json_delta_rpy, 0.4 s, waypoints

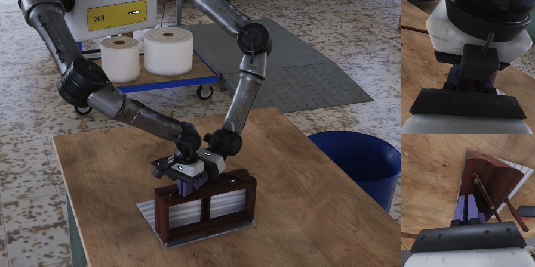R 509 -23 179, 0 1 -100, -97 -25 0, 4. L 503 0 202, 23 -91 -35, -97 -24 0, 32. Base. Camera 1778 -906 1174, -71 52 -46, 58 81 2

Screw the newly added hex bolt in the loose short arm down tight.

{"right": {"position": {"x": -8.5, "y": -4.6, "z": -24.0}, "rotation": {"roll": -0.3, "pitch": 0.0, "yaw": -0.3}, "grip": 0.00}, "left": {"position": {"x": -1.2, "y": 0.8, "z": 0.0}, "rotation": {"roll": -0.1, "pitch": 0.5, "yaw": 0.1}, "grip": 0.56}, "base": {"forward": 0.0, "left": -0.1, "turn_left": 0.0}}
